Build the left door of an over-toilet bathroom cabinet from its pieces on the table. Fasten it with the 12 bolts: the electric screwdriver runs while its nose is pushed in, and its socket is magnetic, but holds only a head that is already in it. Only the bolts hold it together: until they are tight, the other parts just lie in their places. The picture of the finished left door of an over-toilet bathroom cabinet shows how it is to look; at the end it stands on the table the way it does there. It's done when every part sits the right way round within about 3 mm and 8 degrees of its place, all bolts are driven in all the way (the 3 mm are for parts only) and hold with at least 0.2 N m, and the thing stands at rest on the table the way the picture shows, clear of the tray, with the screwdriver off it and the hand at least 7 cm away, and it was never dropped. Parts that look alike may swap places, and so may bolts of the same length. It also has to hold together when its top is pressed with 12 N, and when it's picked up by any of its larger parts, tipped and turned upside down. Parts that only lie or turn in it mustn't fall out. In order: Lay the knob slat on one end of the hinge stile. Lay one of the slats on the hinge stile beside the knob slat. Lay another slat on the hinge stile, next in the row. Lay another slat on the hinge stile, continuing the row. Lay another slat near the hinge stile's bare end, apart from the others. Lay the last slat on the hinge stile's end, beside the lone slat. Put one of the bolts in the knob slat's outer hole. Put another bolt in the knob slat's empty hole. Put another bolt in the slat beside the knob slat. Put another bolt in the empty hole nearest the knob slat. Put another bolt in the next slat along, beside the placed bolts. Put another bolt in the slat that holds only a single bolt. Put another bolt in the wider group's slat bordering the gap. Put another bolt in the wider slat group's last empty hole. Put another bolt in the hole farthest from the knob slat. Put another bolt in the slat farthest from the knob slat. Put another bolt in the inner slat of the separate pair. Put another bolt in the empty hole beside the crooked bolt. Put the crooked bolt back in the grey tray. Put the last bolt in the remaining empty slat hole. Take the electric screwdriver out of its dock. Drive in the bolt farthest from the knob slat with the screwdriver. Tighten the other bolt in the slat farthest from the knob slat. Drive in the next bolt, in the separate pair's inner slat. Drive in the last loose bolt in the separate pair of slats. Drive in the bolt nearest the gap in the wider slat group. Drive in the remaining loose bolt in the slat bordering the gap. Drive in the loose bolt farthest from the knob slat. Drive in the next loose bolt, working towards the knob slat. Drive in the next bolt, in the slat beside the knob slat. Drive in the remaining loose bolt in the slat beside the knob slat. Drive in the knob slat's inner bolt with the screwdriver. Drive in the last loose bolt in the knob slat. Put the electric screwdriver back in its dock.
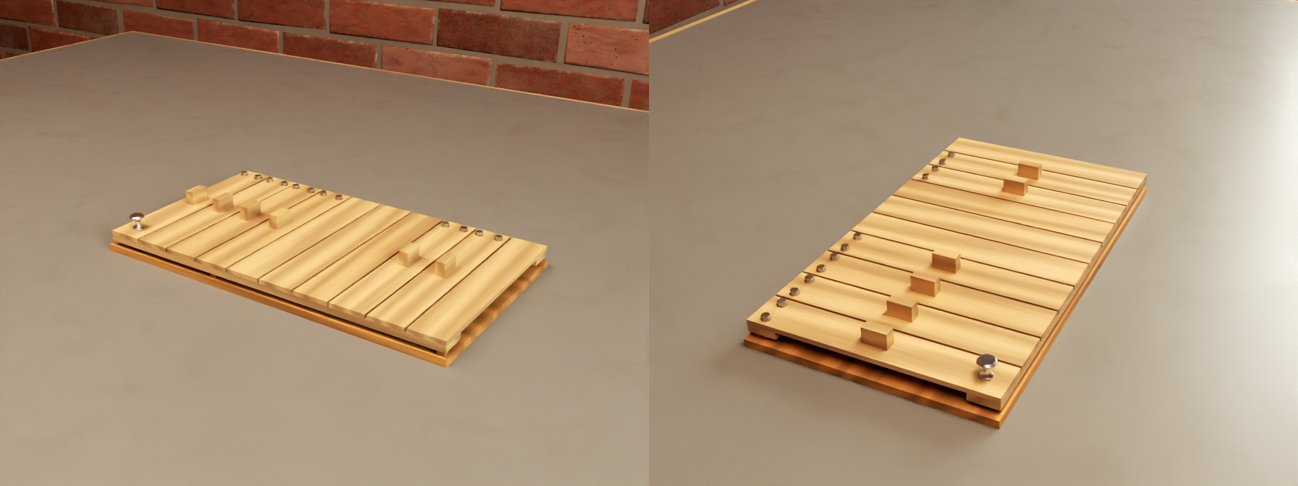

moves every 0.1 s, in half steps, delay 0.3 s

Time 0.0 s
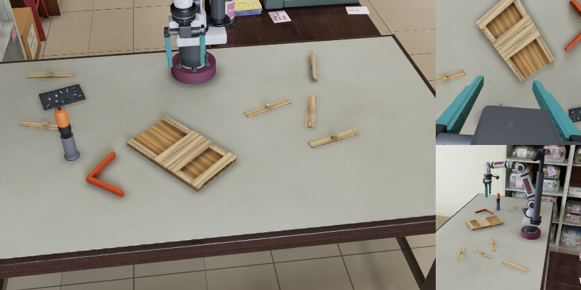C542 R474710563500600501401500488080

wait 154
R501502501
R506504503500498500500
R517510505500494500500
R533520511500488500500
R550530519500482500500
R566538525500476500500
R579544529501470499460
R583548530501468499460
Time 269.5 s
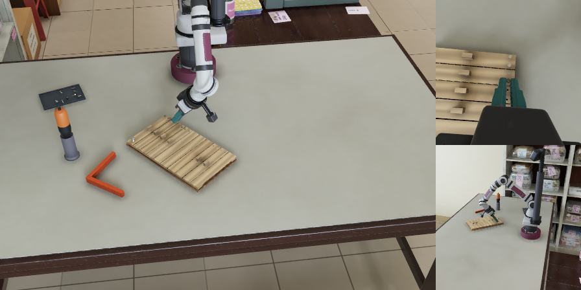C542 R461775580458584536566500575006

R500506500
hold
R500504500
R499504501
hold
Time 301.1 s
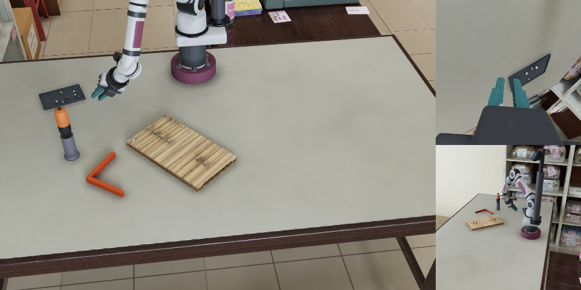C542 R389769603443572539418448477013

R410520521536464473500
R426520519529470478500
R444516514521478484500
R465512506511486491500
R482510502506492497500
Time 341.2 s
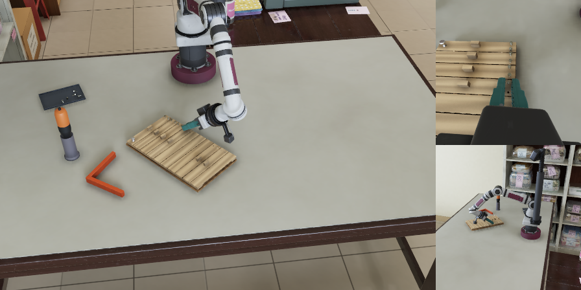C542 R470775572439566544565510575010

R409466534545466451500
R403478538543466450500
R400486538540466450500
R400492538536466452500
R398498540532464451500
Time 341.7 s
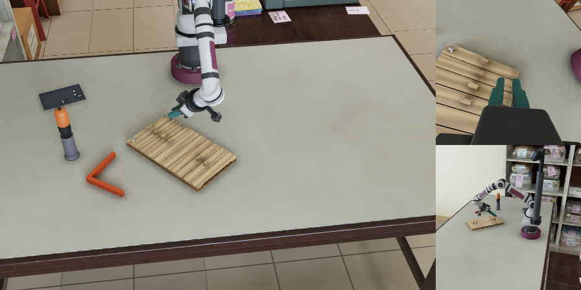C542 R457763576450570551545470584013

R400500541530464449500
R401502540528464449500
R401506540525462449500
R401508540520460448500
R401510540518460448500
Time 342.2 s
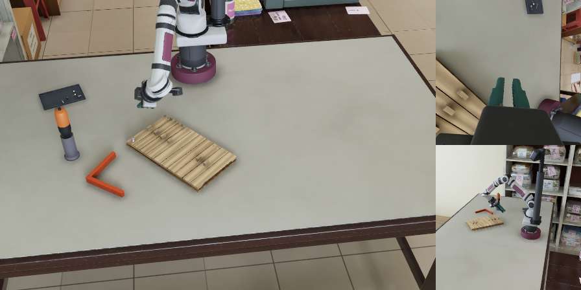C542 R430761586466572560494434575013

R401512540516458450500
R400514541515456451500
R398514543513454450500
R398518543511452450500
R400522541509452451500
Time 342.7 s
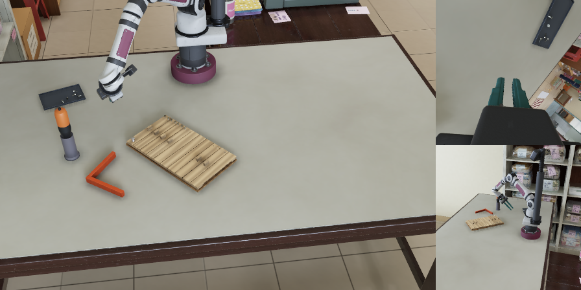C542 R404763597480574564439439551013

R400526541508450453500
R401530540508450453500
R414534535507454460500
R432538527504464469500
R454534518502476480500
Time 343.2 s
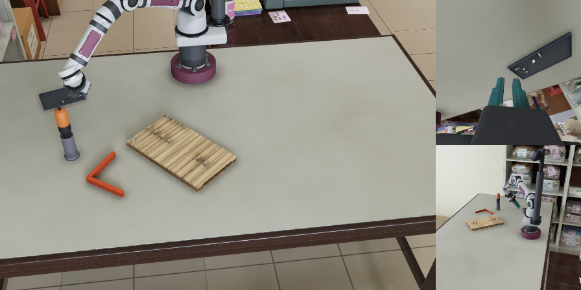C542 R377768608488575565404475512013

R476524508501486493500
R490514502
R497506500500498500500
hold
hold
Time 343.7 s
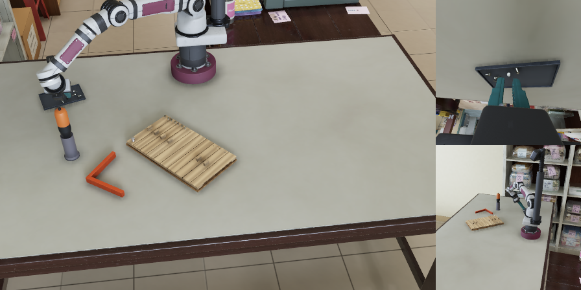C542 R362776614491576565401501485013

hold
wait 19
R500502503
R502506507
R501510514500498500500
R498516520
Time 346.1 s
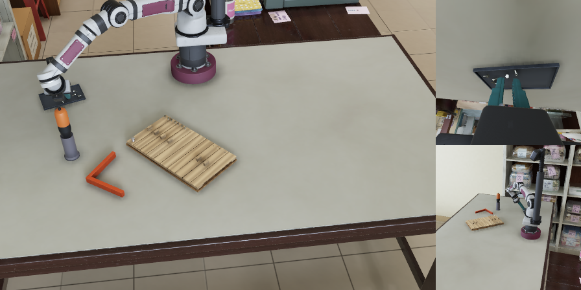C542 R362777614490576565401501484013

R497518521499498501500
R498514517
R499508510
R500506506
R500506503
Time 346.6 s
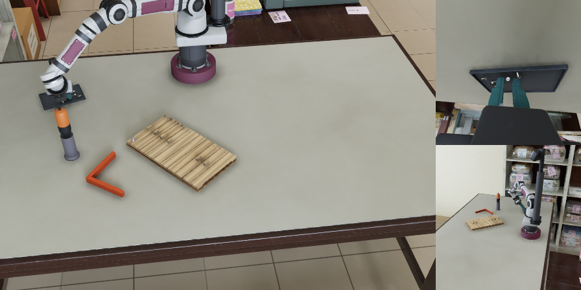C542 R361781619489576564402500482013

R499506501
R500504500500500500487
hold
R499504501
hold
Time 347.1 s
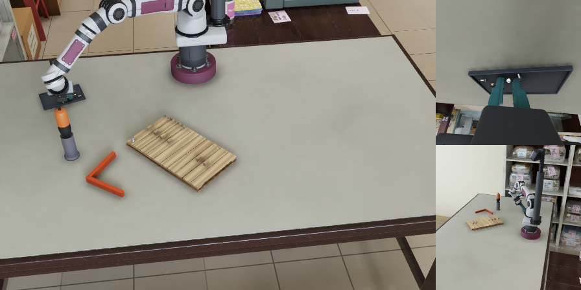C542 R361782620489576564402500482013

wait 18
R500498500
R503490500
R510472495499504504500
R525460488496514513500
R551456477494528524500
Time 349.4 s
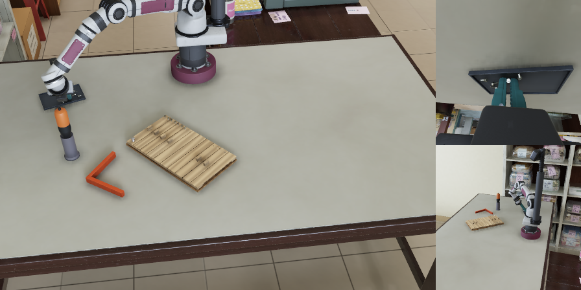C542 R361781620489576564402500482006

R574458467492538536500
R586464462490544540500
R589470462489546542500
R590476461486546542500
R593480461485544543500
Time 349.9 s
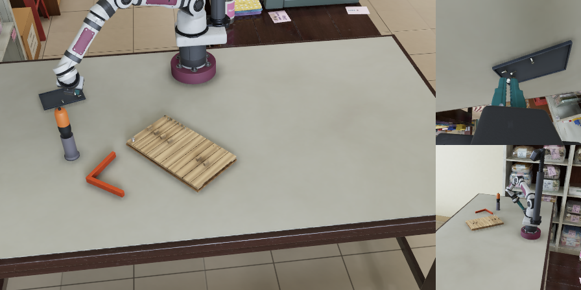C542 R374771614484577562403477504006

R593484461483544542500
R593486461482542540500
R595490459480542539500
R595492459479540541500
R595494459478538539500
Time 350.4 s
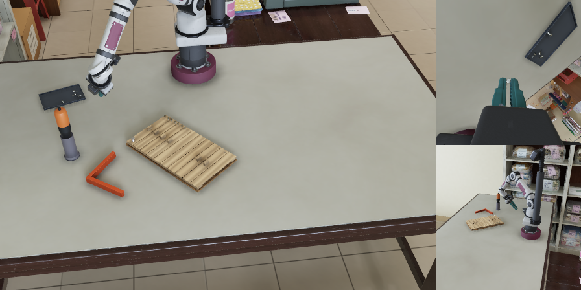C542 R398765604477578559428446544006

R595496459476538538500
R593498458475538536500
R594498456472536537500
R594500456470534535500
R593502458469534534500
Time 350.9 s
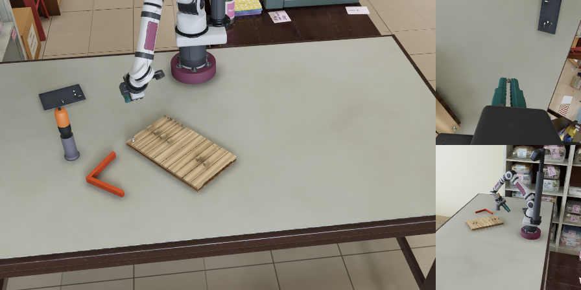C542 R423763593466578553472438574006

R593504458467536533500
R593506458466536531500
R592512459464534530500
R592518459464534527500
R592526459463536526500
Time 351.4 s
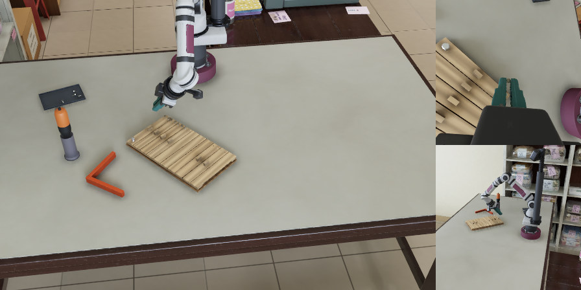C542 R448763582455578543516460590006

R581534463465532520500
R556542475475522512500
R531542487486512506500
R514530494493506502500
R506516497
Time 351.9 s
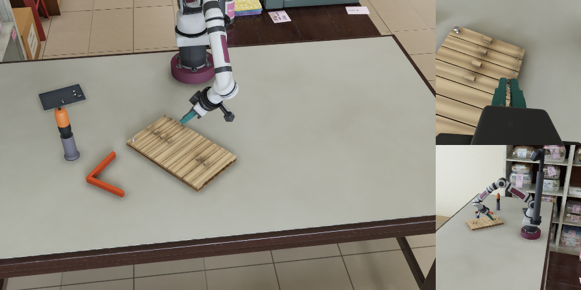C542 R470770571447578533548495587006

hold
hold
hold
hold
hold
hold
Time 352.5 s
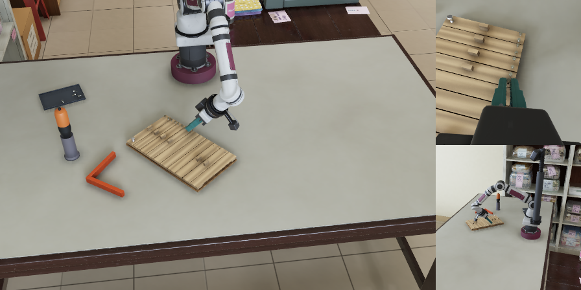C542 R473775570447579532552500585006

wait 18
R500502500496500504500
R503506500492500506500
R503506500489498506500
R501506499489500506500
R500506500492500503500
R499506499496500502500
hold
R499502501
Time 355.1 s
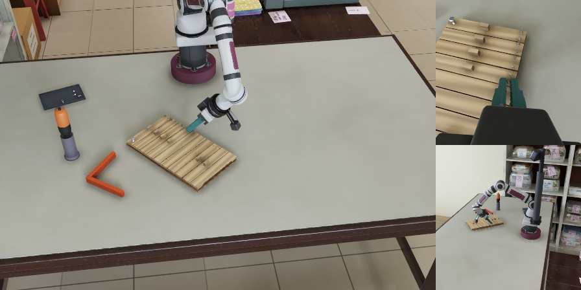C542 R473776570444578526552509585006

hold
R499502501
hold
hold
hold
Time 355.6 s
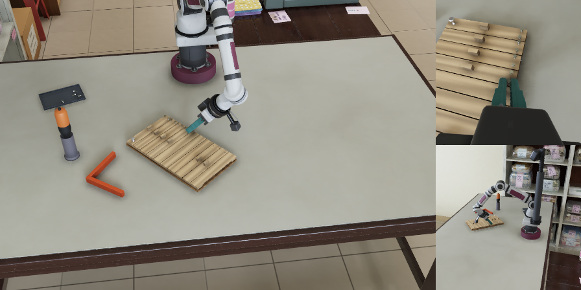C542 R473777570443578525551511585006

hold
hold
hold
hold
hold
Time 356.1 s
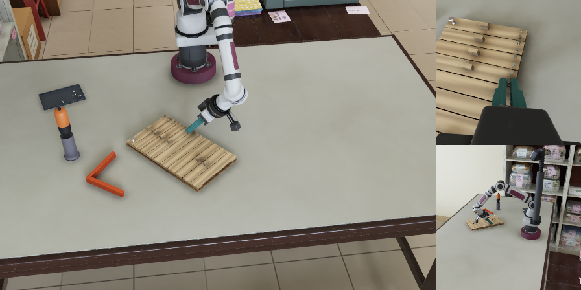C542 R473778570443578525551511585006

hold
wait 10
R500500500501500501514
R500500500501500501504
R500500500500500500500
hold
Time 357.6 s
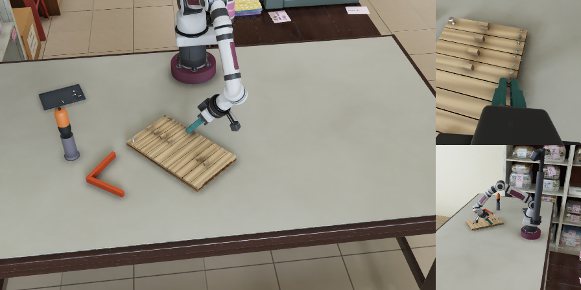C542 R473778570443578525551511585006

hold
hold
hold
hold
hold
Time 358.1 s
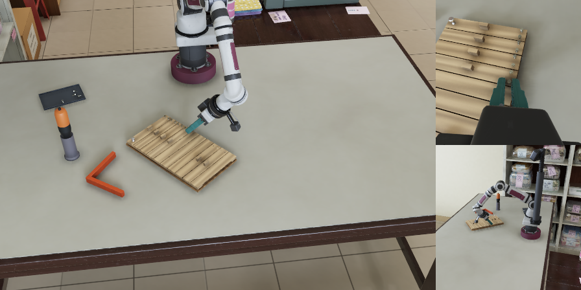C542 R473778570443578525552511585010

hold
hold
hold
hold
hold
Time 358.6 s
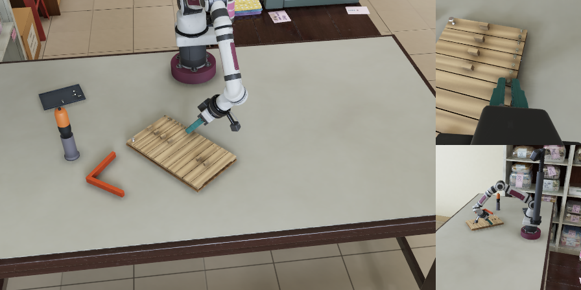C542 R473778570443578525552511585010

hold
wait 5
R501496499
R506490497
R508476491500500497500
R504462487501504493500
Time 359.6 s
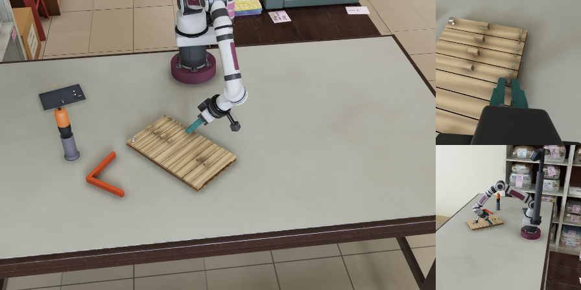C542 R473778570443578525552511585010

R474458481503510481500
R442460477503514470503
R420472478501514466500
R410482485499514466500
R406490493496516466500
